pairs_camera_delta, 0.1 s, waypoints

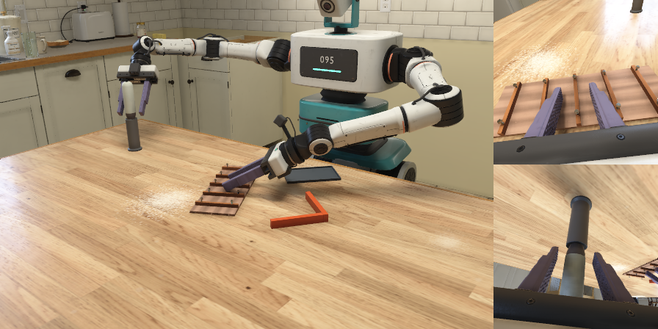R -377 -174 1590, -8 91 -41, 99 2 -15, 62. L -41 44 1281, -84 41 36, 22 -35 91, 48. Base. Camera 1275, -3 -94 -35

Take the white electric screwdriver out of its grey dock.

R: position x=-3 y=+10 z=-15 rotation rx=+0.0 ry=+0.0 rz=+0.1 | L: position x=+3 y=+12 z=+5 rotation rx=-0.5 ry=+0.8 rz=-1.6 | base forward=+0 left=+0 turn_left=+0.0
